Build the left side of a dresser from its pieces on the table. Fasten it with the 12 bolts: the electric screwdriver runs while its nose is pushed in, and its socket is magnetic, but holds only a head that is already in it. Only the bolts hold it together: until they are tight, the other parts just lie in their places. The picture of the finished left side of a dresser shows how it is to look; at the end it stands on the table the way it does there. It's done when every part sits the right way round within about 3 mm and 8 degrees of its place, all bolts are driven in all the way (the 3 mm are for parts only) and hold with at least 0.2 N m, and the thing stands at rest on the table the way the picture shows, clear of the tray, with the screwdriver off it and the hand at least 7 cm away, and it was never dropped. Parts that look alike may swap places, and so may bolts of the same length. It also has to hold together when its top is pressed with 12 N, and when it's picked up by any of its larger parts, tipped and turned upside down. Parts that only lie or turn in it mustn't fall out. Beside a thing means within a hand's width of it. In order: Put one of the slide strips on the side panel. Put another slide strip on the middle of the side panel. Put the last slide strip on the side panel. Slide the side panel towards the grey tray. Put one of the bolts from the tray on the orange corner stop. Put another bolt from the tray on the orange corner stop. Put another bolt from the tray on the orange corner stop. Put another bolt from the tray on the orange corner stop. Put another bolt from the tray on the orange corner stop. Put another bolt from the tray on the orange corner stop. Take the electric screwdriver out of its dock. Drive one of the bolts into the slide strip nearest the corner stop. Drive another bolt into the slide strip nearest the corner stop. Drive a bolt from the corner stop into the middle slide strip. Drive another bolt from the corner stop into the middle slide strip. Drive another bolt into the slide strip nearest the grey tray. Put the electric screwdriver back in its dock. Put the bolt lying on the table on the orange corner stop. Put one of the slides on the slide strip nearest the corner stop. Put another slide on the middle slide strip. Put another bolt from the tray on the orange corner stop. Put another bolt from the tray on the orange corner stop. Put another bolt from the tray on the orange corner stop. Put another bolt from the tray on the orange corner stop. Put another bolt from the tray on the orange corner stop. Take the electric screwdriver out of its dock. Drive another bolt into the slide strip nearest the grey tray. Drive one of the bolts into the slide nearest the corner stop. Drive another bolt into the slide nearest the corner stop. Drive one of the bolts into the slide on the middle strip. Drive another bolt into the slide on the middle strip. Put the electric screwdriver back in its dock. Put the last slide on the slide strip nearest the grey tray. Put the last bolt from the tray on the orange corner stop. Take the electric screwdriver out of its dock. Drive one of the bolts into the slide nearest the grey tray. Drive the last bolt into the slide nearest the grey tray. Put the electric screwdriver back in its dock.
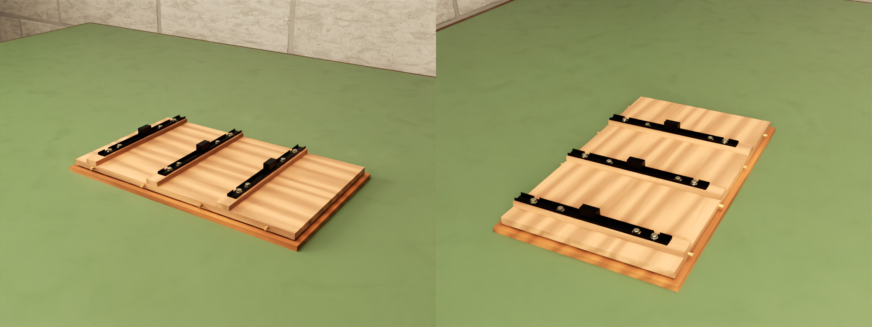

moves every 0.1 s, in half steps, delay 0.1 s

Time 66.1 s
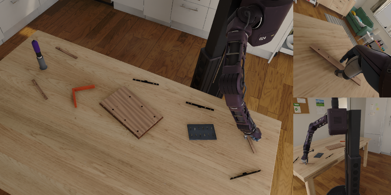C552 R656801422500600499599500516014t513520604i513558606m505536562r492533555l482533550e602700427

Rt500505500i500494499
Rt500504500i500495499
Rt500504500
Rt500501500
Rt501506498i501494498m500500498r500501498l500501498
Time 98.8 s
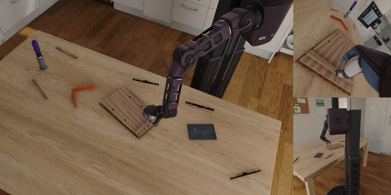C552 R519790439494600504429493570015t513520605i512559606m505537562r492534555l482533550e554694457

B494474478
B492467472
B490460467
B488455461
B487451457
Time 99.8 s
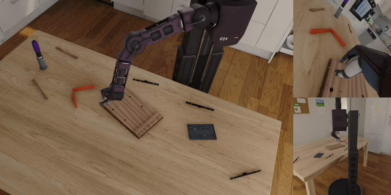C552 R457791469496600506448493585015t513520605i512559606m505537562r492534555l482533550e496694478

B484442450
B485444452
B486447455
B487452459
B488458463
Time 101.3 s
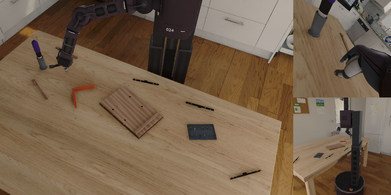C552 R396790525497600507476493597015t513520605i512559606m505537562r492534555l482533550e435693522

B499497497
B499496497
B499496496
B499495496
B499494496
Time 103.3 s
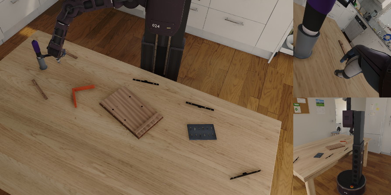C552 R381791544498600507485493599015t513520605i512559606m505537562r492534555l482533550e421694537

B497489490
B497489490
B498488491
B498489491
B497489491
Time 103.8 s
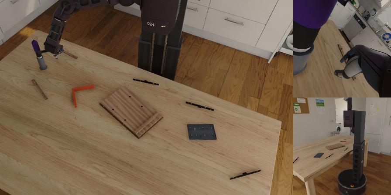C552 R376790552498600507488493599015t513520605i512559606m505537562r492534555l482533550e415694544

B497489490
B497489490
B498489491
B498489492
B498489491
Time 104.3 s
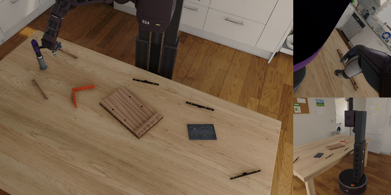C552 R371790560498600507491493599015t513520605i512559606m505537562r492534555l482533550e410694551

B497490491
B497491491
B498491492
B498491492
B498491493
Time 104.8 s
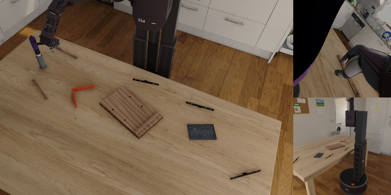C552 R367790567497600507493493600015t513520605i512559606m505537562r492534555l482533550e405693557

B498492493
B498492493
B498492494
B498493495
B499494495
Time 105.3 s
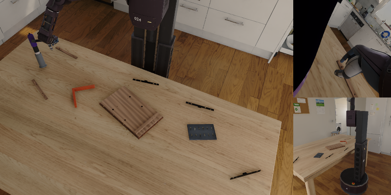C552 R364791574498600507496493600015t513520605i512559606m505537562r492534555l482533550e402694562

B499495495
B499495496
B499496496
B499496497
B499497497
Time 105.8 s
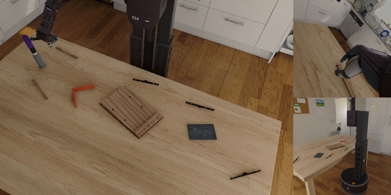C552 R362790578499600507499493600015t513520605i512559606m505537562r492534555l482533550e400694566

B499497498
hold
B500499499
hold
B500497497
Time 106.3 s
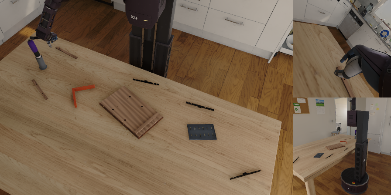C552 R361791580499600507499493600015t513520605i512559606m505537562r492534555l482533550e399694567

B498491493
B496483486
B494475479
B492468473
B490462467
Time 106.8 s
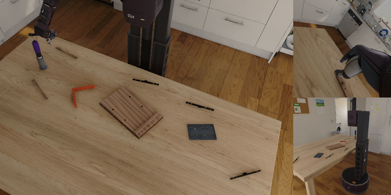C552 R357790589499600507503493600015t513520605i512559606m505537562r492534555l482533550e394694575

B488456462
B487450458
B486446455
B485444452
B484443450
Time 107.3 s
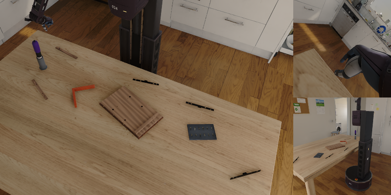C552 R343790625500600507517493598015t513520605i512559606m505537562r492534555l482533550e379694606

B484443450
B484442450
B485445453
B486447455
B487452459
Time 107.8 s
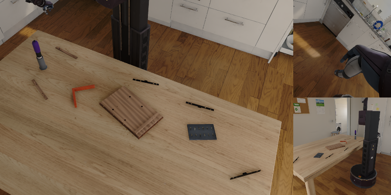C552 R335791673502600507534493594015t513520605i512559606m505537562r492534555l482533550e366693648

B488457463
B490463468
B493470474
B495478481
B496485488
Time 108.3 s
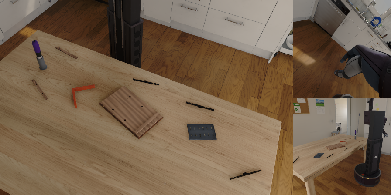C552 R334791708502600506546493589015t513520605i512559606m505537562r492534555l482533550e362693679

B498493495
hold
hold
hold
hold
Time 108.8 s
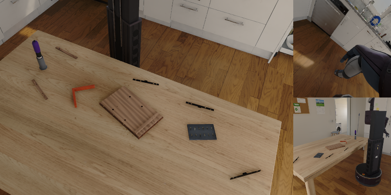C552 R334790714502600507548493588015t513520605i512559606m505537562r492534555l482533550e361693685

hold
hold
hold
hold
hold
hold
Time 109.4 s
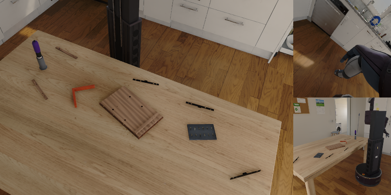C552 R334791714503600507548493588015t513520605i512559606m505537562r492534555l482533550e361694685

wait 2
Rt500499500i500501500
Rt500493501i500508501
Rt500482501i500519501
Rt500474499i500525499
Rt500476497i500522497
Rt500484497i501513497
hold
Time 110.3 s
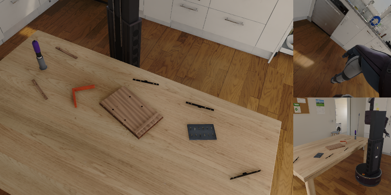C552 R334791714503600507548493588051t512497605i512584605m505537562r492534555l482533550e361694685

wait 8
Rt500505501i499497501
R503494490498494496500t501510499i500490499
R505488480495484492500t501515494i500489497
R509490467487472483500t500514488i500488490
R512494453482462477500t500511488i500489487
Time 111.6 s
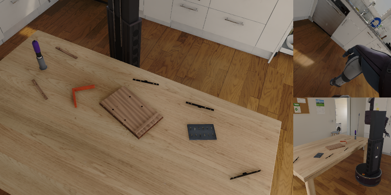C552 R334790713505600505543493590046t513499603i513579604m505537562r492534555l482533550e361692685

R513498441480452472500t500511492i500489491
R513498437478446472500t501511496i501489495
R513498439478444474500t501510498i501490499
R515498439476444474500t501508500i501494500
R515498437476442476500t500505499i501495498m500500499r500500499l500500499
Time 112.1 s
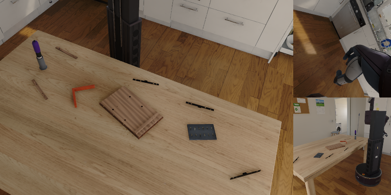C552 R337789699526597495505504600020t514517591i514562592m505537562r492534555l482533550e361688687

R517500437476442478500t501511496i502489495m500500497r500500498l500500498
R517500437477442482500t501517492i503483491r500500497
R517500439477442484500t502517493i503485493m500500497l501500498
R517500439477440486500t502512496i502490497m500500497r500500498l501500498
R517500439477440488500t500490505i498509507m500500502r500500502l500500501
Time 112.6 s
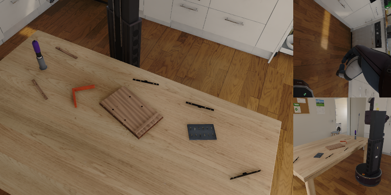C552 R342789684545589495460525588000t515534585i517545584m505537559r492534552l482533548e361686688

R519500439477440488500m500500504
R517500437477440490500t499489504r499501503
R517500437477438492500i499504502r499500502l500500501
R517498439478438494500l500500501
R518498441478438496500
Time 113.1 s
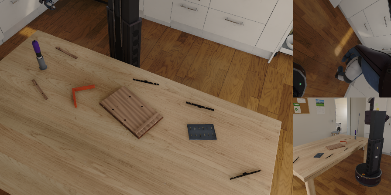C552 R345789671553585502429543556008t515525590i515554591m505537562r492534554l482533549e361684688

R518500441478440498500
R518500441476440500500
R518500441478438500500
R516498443478438502500
R518498441478438504500
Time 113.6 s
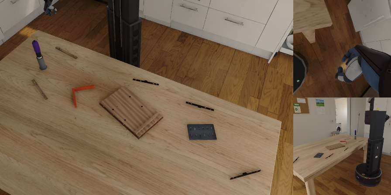C552 R350789656549586515413550500009t514524590i515555592m505537562r491534555l482533550e361685688

R518496441477440506500
R520498441477440506500
R520498441477440508500
R522500444479440510500
R522498444479440512500
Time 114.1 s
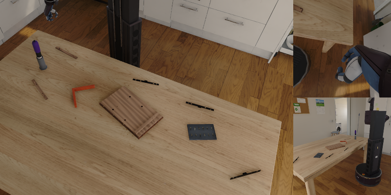C552 R354788642535591521425541448009t514524590i515555592m505537562r491534555l482533550e361686688

R520498443477440514500
R518498445477440516500
R520498443477440518500e495512490
R520498443479442518500
R518498443478442520500
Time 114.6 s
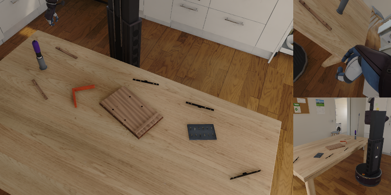C552 R358788629513598516458520411009t514524590i515555592m505537562r491534555l482533550e361690686

R520502445478442522500
R520502447478444524500
R520502445478444524500
R520498445478446526500
R520498445476446528500
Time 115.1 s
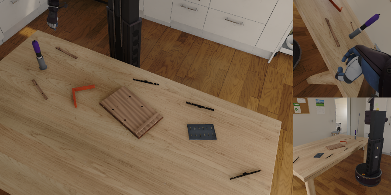C552 R362789616489599499504499400009t514524590i515555592m505537562r491534555l482533550e360695683

R520500447476448530500
R520500447477448532500
R520500445477450534500
R516500443475452536500
R516502443475454538500
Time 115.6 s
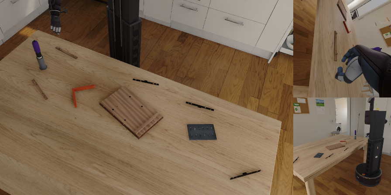C552 R366788602471591471548488413009t514524590i515555592m505537562r491534555l482533550e363704680

R518502443475458540500
R518502443475462542500
R518506447475466542500
R518510449475472538500
R513524461482480529500
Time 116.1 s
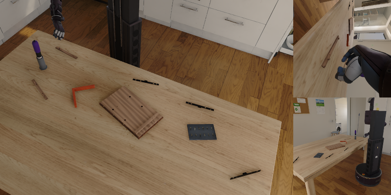C552 R369789588458569441578494438009t514524590i515555592m505537562r491534555l482533550e370716678

R508540475489488519500
R505544486
R503538492
R500522496500500500500
R500510498
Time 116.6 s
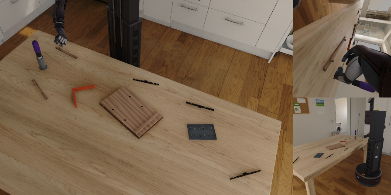C552 R371797582456557431585501447009t514524590i515555592m505537562r491534555l482533550e380728673

hold
hold
hold
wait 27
R504510498
R506522496498500500500
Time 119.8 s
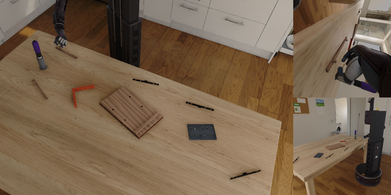C552 R371798582456557431585501447009t514524590i515555592m505537562r491534555l482533550e381729673

R506526494
R504522496
R502512498
hold
hold
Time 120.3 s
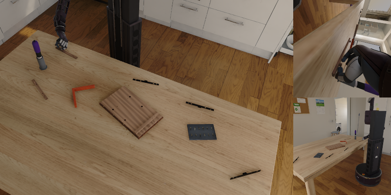C552 R371802581456556430585500447009t514524590i515555592m505537562r491534555l482533550e384732670

hold
hold
hold
hold
R500502498
hold
hold
hold
hold
Rt500500501
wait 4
R500498500
Rt501500500
hold
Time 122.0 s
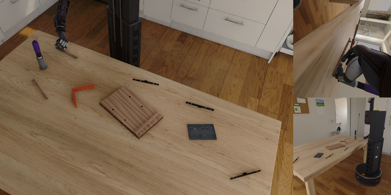C552 R372803581456556430584500447009t514524591i515555592m505537562r491534555l482533550e384732670

R502500498
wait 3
Rt499505500i500495500
hold
Rt500504500i501495500
Ri501495500
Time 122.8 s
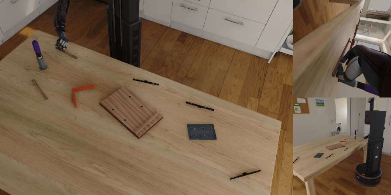C552 R372803581456556430584500447003t514528591i515551592m505537562r491534555l482533550e384732670

Ri501495500
Rt500501500i500495500
Rt500503499i500495499
Rt500500499i500499499
Rt501503498i501497498m500500499r500500499l500500499
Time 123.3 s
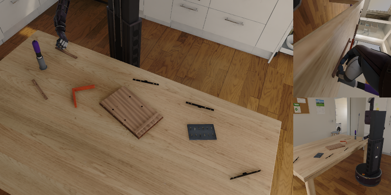C552 R372803581456556430584500447000t515529591i515546593m505537562r491534555l482533550e384732670

Rt501505497i501495496m500500497r500500497l500500498
Ri501495497l501500498
Rt500506498m500500497l501500498
Rm500500497r500500498l501501498
Rr500500498
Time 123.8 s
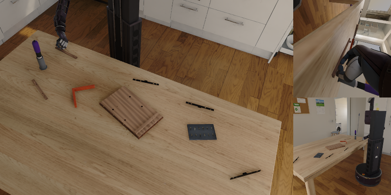C552 R372803581456556430584500447000t515529590i516546592m505537559r491534553l483533547e384732670

Ri501494497m500500497r500500498l500500498
Rr500500498l500500498
Rm500500498r500500498
Rm500500498r500501498l500500498
Rm500500498r500501498l500501498
R500500498504500498500m500501498
R500498496510500495500
